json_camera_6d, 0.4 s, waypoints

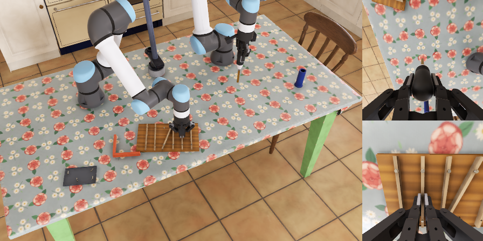R 5 64 1786, 2 68 73, -100 2 0, 5. L 293 -320 1750, -3 69 73, -26 -71 66, 35. Camera 2151, -1 -68 -73
{"right": {"position": [0.005, 0.064, 1.786], "rotation": [0.012, 0.734, -0.679, -1.000, 0.020, 0.004], "gripper": 0.005}, "left": {"position": [0.293, -0.320, 1.750], "rotation": [-0.964, 0.170, -0.203, -0.262, -0.708, 0.656], "gripper": 0.035}}

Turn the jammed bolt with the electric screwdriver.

{"right": {"position": [0.000, 0.072, 1.779], "rotation": [0.017, 0.732, -0.681, -1.000, 0.024, 0.001], "gripper": 0.000}, "left": {"position": [0.293, -0.321, 1.749], "rotation": [-0.964, 0.170, -0.203, -0.262, -0.708, 0.656], "gripper": 0.025}}
